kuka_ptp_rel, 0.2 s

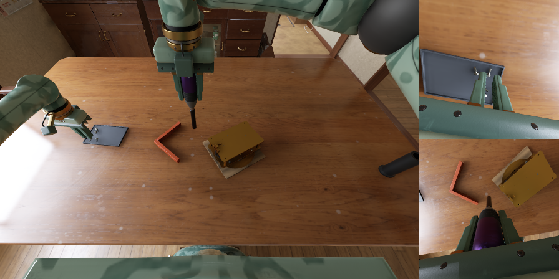R joints 116 3 -94 79 -109 109 -139, 487 47 271, 0 0 -100, -1 -100 0, 34. L joints 58 54 -48 69 100 -106 -146, 538 471 35, 0 0 -100, 11 99 0, 13. Torso joints 271. Base. Head 0 55. Camera 166 0 535, 57 0 -82, 0 -100 0

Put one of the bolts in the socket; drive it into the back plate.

R: GRIP(0.0)
L: PTP_REL {A1 -1.17, A2 0.16, A3 0.32, A4 0.17, A5 -0.66, A6 1.09, A7 -4.45}
